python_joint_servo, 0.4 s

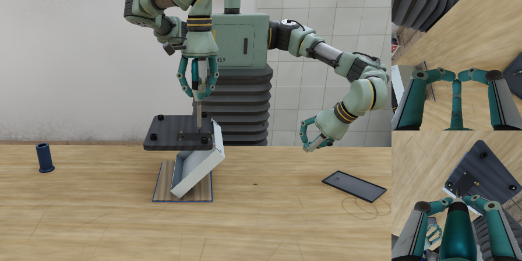R joints 109 16 -98 63 -113 117 -4, 606 -113 296, 3 0 -100, -98 -18 -3, 23, tips 0 -17 146, 19 12 146, -16 9 146. L joints 71 37 -70 69 -115 127 86, 496 203 103, -44 -45 -78, -22 90 -39, 6, tips 0 11 133, 10 -6 133, -10 -5 132. Torso joints 316. Base. Camera 1416 -90 515, -93 -4 -37, -4 100 -1
right.servo_j([1.910, 0.286, -1.711, 1.094, -1.970, 2.039, -0.064])
right.gripper.move(0.023)
right.move_thumb(0.000, -0.017, 0.146)
right.move_index(0.019, 0.012, 0.146)
right.move_middle(-0.016, 0.009, 0.146)
left.servo_j([1.238, 0.650, -1.217, 1.204, -2.001, 2.213, 1.499])
left.gripper.move(0.006)
left.move_thumb(0.000, 0.011, 0.133)
left.move_index(0.010, -0.006, 0.133)
left.move_middle(-0.010, -0.005, 0.132)
torso.move(0.316)
base.move(0.000, 0.000, 0.000)

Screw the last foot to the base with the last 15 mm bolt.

right.servo_j([1.893, 0.287, -1.723, 1.046, -1.975, 2.030, -0.071])
right.gripper.move(0.008)
right.move_thumb(0.001, 0.009, 0.130)
right.move_index(-0.013, -0.009, 0.122)
right.move_middle(0.014, -0.008, 0.124)
left.servo_j([1.261, 0.708, -1.261, 1.318, -2.078, 2.099, 1.321])
left.gripper.move(0.008)
left.move_thumb(0.000, 0.012, 0.133)
left.move_middle(-0.011, -0.006, 0.132)
